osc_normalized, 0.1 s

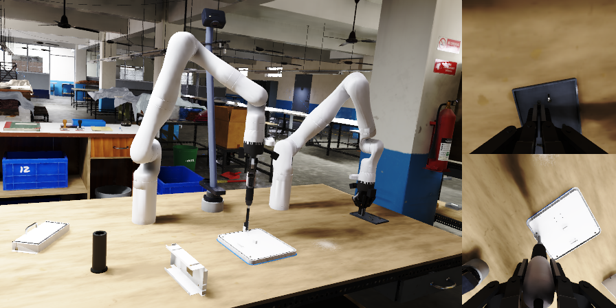R 310 -3 218, 1 1 -100, 86 -50 0, 34. L 271 655 28, 0 0 -100, 9 100 0, 3. Camera 1456 -725 551, -86 47 -18, 47 88 8

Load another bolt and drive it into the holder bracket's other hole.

[0.000, 0.000, 0.000, 0.000, 0.000, 0.000, 1.00, 0.000, 0.000, 0.000, 0.000, 0.000, 0.000, 0.92]
